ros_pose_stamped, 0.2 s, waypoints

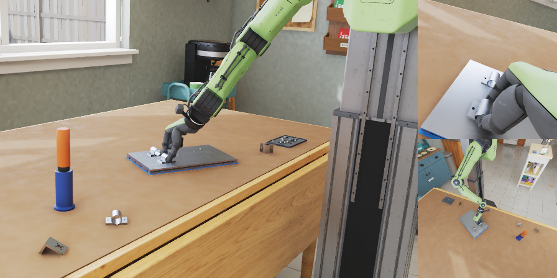R 192 -539 29, 24 -14 -96, -46 -89 1, 5, tips 17 32 124, 16 59 126, 7 45 63, -10 43 56. Base. Camera 1346 331 466, -82 -52 -25, -54 84 5
pose: {position: {x: 0.1925, y: -0.5387, z: 0.0294}, orientation: {x: 0.962, y: -0.234, z: 0.136, w: 0.038}}
gripper: {position: 0.0054}
thumb: {thumb_x: 0.0166, thumb_y: 0.0317, thumb_z: 0.1237}
index: {index_x: 0.0161, index_y: 0.0593, index_z: 0.1257}
middle: {middle_x: 0.0068, middle_y: 0.0448, middle_z: 0.0630}
ring: {ring_x: -0.0101, ring_y: 0.0428, ring_z: 0.0557}
base: {forward: 0.0000, left: 0.0000, turn_left: 0.000}

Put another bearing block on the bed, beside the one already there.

pose: {position: {x: 0.1907, y: -0.5386, z: 0.0203}, orientation: {x: 0.962, y: -0.234, z: 0.136, w: 0.030}}
gripper: {position: 0.0000}
thumb: {thumb_x: 0.0171, thumb_y: 0.0442, thumb_z: 0.1200}
index: {index_x: 0.0183, index_y: 0.0449, index_z: 0.1203}
middle: {middle_x: 0.0067, middle_y: 0.0446, middle_z: 0.0632}
ring: {ring_x: -0.0101, ring_y: 0.0426, ring_z: 0.0560}
base: {forward: 0.0001, left: 0.0000, turn_left: 0.000}
